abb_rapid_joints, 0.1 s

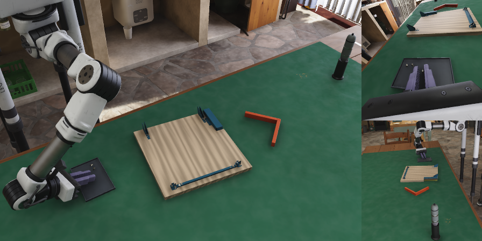R joints -6 98 130 105 78 111 168, 577 -71 23, -12 88 -46, 99 14 0, 14. Torso joints 609. Base. Camera 1307 -289 896, -58 46 -67, 62 78 0
MoveAbsJ [-5.8,98.5,129.5,104.7,77.8,110.5,168.1], vmax, fine, tool0;
g_MoveTo 13.7;
Set_torso [609.5];
Set_base [0.0,0.0,0.0];

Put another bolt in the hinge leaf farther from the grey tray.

MoveAbsJ [-5.8,98.1,129.7,104.4,77.8,110.4,168.0], vmax, fine, tool0;
g_MoveTo 23.7;
Set_base [-0.1,0.0,0.0];
